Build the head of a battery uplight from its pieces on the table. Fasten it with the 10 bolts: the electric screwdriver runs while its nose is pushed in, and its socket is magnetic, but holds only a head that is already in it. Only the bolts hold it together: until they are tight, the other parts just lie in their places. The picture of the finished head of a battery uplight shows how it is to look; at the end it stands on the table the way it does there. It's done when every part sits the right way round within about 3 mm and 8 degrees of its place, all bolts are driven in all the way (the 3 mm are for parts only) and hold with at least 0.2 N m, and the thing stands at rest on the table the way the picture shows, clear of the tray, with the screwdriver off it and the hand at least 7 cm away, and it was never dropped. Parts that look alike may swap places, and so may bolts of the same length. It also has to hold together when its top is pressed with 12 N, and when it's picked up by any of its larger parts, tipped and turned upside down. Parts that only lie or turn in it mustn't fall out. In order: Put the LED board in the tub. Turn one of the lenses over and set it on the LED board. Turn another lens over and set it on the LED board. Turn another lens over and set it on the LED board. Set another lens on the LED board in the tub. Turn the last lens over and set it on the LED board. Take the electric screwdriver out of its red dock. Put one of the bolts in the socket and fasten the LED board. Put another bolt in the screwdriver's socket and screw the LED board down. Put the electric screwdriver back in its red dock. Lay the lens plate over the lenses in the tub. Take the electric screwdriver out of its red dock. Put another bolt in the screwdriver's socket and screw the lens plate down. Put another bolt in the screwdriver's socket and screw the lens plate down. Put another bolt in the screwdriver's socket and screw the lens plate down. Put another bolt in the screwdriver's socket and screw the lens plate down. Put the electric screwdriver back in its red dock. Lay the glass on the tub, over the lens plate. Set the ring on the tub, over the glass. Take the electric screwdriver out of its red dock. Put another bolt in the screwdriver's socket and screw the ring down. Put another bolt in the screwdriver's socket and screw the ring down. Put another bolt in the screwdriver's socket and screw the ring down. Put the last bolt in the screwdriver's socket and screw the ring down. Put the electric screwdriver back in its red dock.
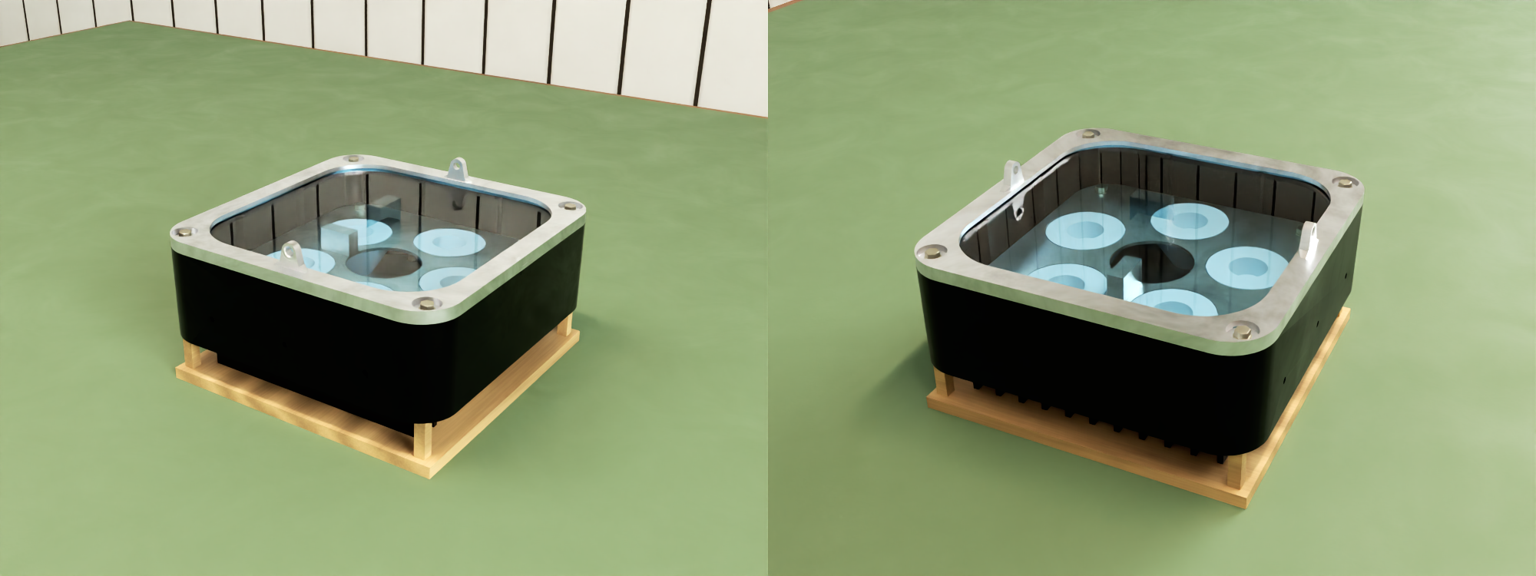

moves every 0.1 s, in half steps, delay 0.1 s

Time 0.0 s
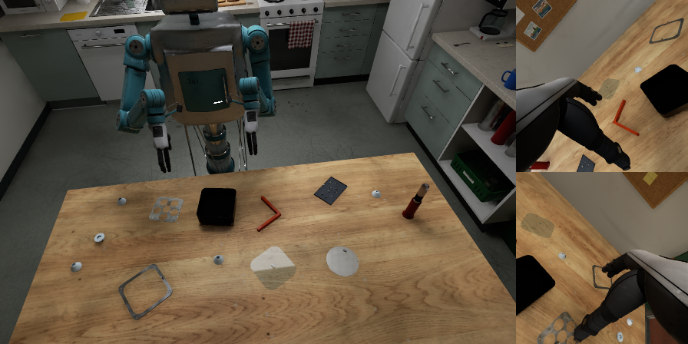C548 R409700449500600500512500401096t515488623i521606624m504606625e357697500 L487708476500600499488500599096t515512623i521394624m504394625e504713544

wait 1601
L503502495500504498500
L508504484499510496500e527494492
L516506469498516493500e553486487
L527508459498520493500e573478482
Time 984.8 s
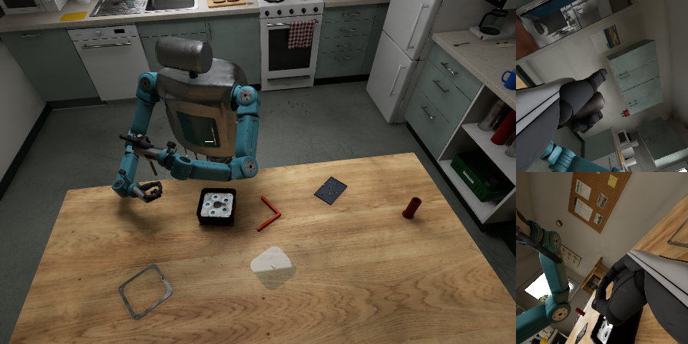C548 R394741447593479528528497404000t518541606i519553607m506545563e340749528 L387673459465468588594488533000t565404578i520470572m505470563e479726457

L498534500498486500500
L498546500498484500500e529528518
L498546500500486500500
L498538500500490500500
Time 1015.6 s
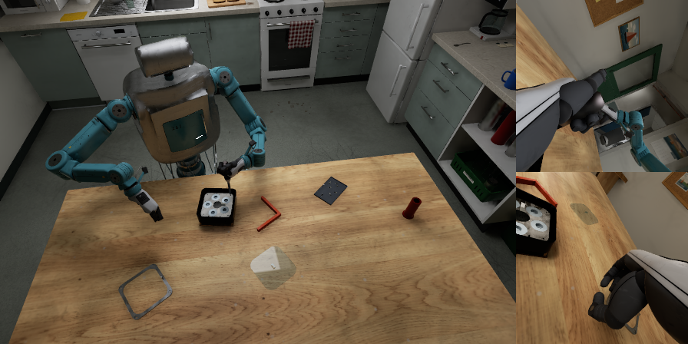C548 R390750416500600500573500432005t518532606i518562608m506543574e303710451 L447720458405468502507488599000t564404578i520471571m505470562e491750551

L500506500
hold
L500500498
hold
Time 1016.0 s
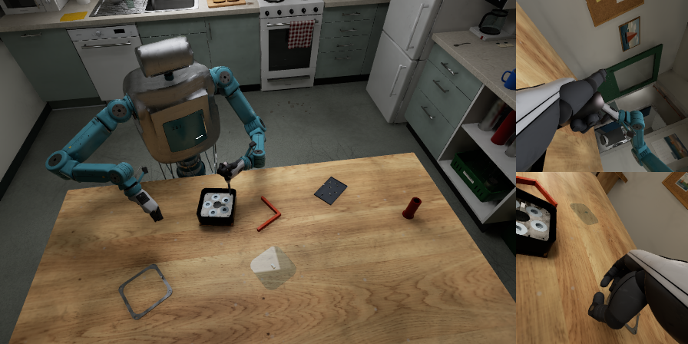C548 R390750416500600500573500432005t518532606i518562608m506543574e303710451 L447721457405468502506488599000t564404578i520471571m505470562e490750551

hold
L500500502
L499500504
L498500501
hold
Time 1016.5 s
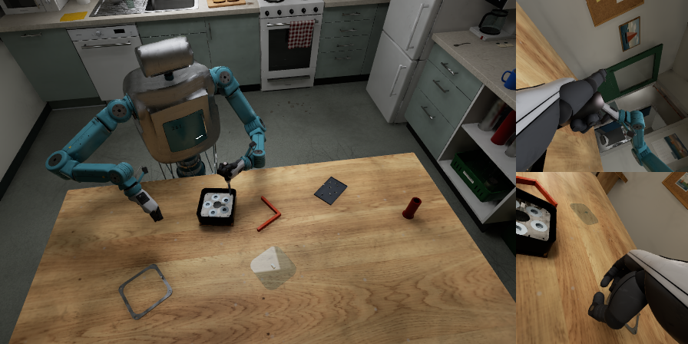C548 R390750416500600500573500432005t518532606i518562608m506543574e303710451 L447721458405468502506488599000t564404578i520471571m505470562e490750551

hold
hold
L500500500
L502502499
hold
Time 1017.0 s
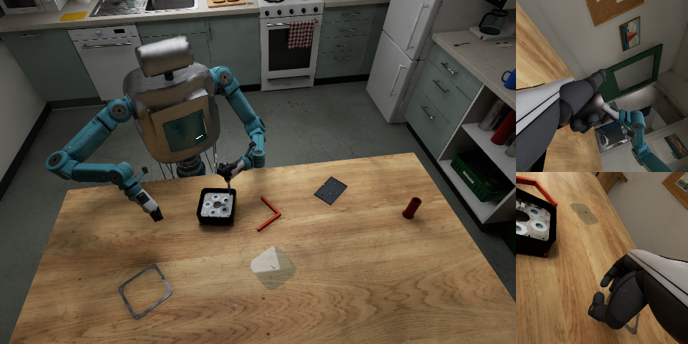C548 R390750416500600500573500432005t518532606i518562608m506543574e303710451 L447722457405468502506488599000t564404578i520471571m505470562e490750551

L500500500
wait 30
L500498502
hold
L500498502
L500498502e508496502
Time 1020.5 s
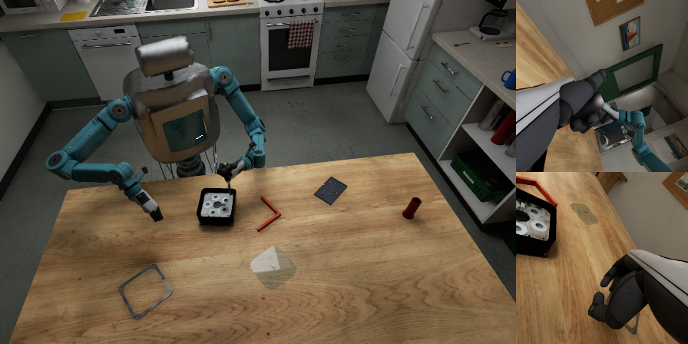C548 R390750416500600500573500432005t518532606i518562608m506543574e303710451 L447722458405468502506488599000t564404578i520471571m505470562e490750551

hold
L500498502
L500498502
L501500502
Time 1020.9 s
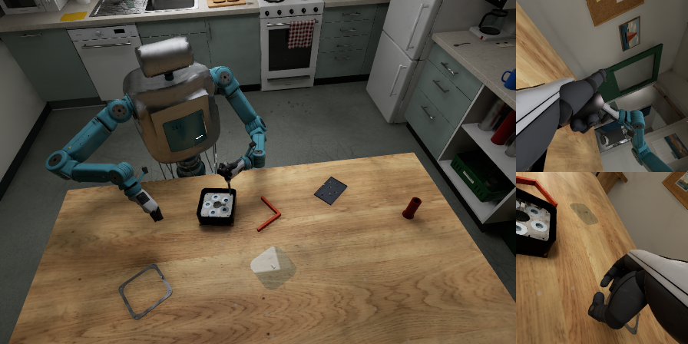C548 R390750416500600501573500432005t518532606i518562608m506543574e303710451 L447722458405468502507488599000t564404578i520471571m505470562e491750552

L500498502
hold
L498500500
L500502498
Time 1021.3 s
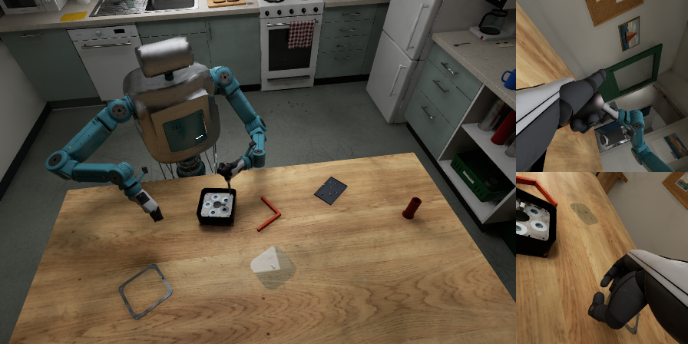C548 R390750416500600500573500432005t518532606i518562608m506543574e303710451 L447722458405468502507488599000t564404578i520471571m505470562e491750552

L500502498
L499502498
hold
hold
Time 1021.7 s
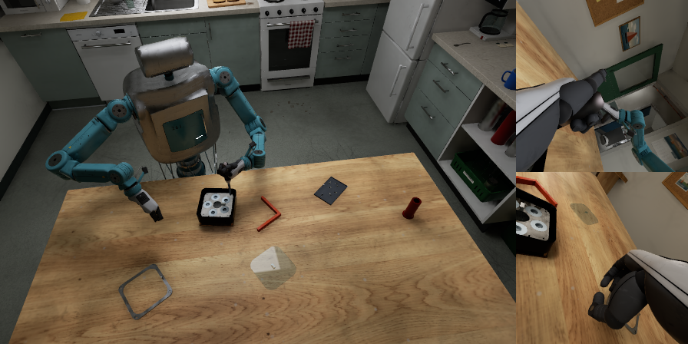C548 R390750416500600500573500432005t518532606i518562608m506543574e303710451 L447722458405468502506488599000t564404578i520471571m505470562e490750552

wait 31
L502498500
hold
L502500500
hold
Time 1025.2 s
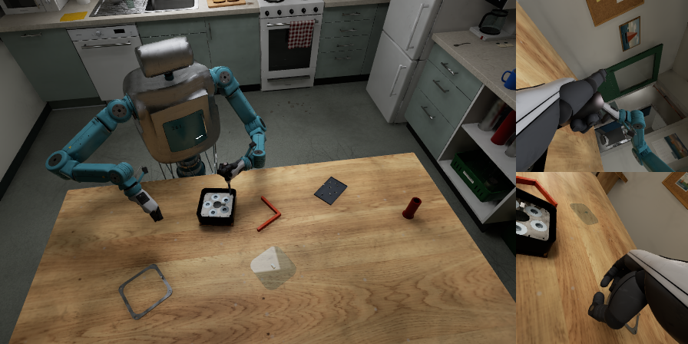C548 R390750416500600500573500432005t518532606i518562608m506543574e303710451 L447722458405468502506488599000t564404578i520470571m505470562e490750552

L500502500
hold
L502500500
hold
hold
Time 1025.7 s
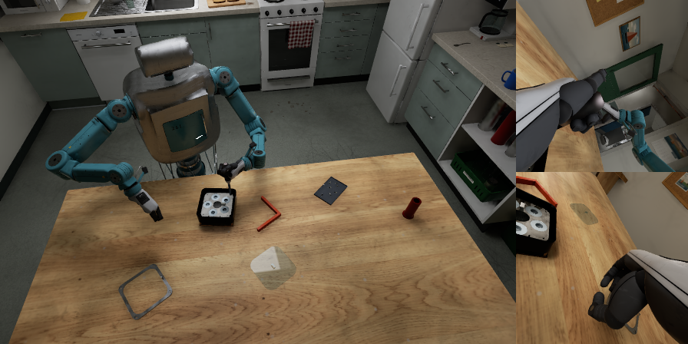C548 R390750416500600500573500432005t518532606i518562608m506543574e303710451 L447722458405468502506488599000t564404578i520470571m505470562e490750552

L500500502
L498500501
hold
hold
L500500498
